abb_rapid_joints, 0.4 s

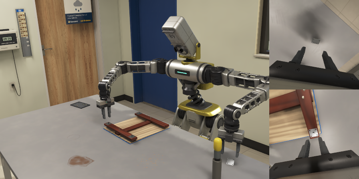R joints 89 58 -101 88 -89 78 -56, 476 -340 842, -1 1 -100, 100 -8 -1, 30. L joints 73 91 -88 103 -93 75 -150, 340 478 831, 0 -1 -100, -30 95 -1, 58. Torso joints 364. Base. Camera 1451 1092 1529, -62 -73 -29, -75 66 -5
T_ROB_R: MoveAbsJ [88.8,58.1,-101.0,87.8,-89.5,78.2,-55.9], vmax, fine, tool0;
T_ROB_R: g_MoveTo 29.7;
T_ROB_L: MoveAbsJ [73.3,91.2,-88.4,103.3,-92.9,75.2,-150.3], vmax, fine, tool0;
T_ROB_L: g_MoveTo 58.3;
Set_torso [364.1];
Set_base [0.0,0.0,0.0];

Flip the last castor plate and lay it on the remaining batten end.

T_ROB_L: MoveAbsJ [72.7,90.8,-88.8,103.0,-93.6,74.4,-149.9], vmax, fine, tool0;
T_ROB_L: g_MoveTo 58.0;
Set_base [-0.1,0.0,0.0];
